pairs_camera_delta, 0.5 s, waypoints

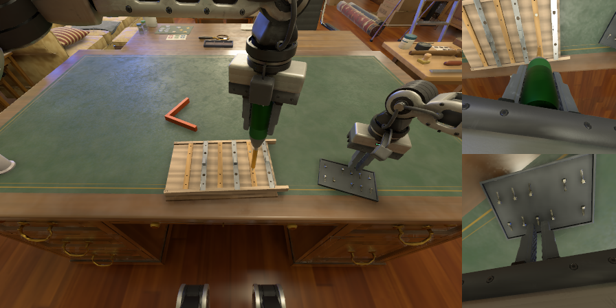R 344 31 527, 0 65 76, -94 -27 22, 9. L 55 -57 377, 0 65 76, 95 24 -20, 38. Base. Head 0 50. Camera 456, 0 -64 -77

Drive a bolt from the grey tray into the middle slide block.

R: position x=+1 y=+9 z=+10 rotation rx=+0.5 ry=+2.3 rz=+2.3 grip=+1 | L: position x=+1 y=+6 z=+7 rotation rx=-0.2 ry=-0.2 rz=+0.2 grip=-38 | base forward=+0 left=+0 turn_left=+0.0 | head pan=+0.7 tilt=+0.0
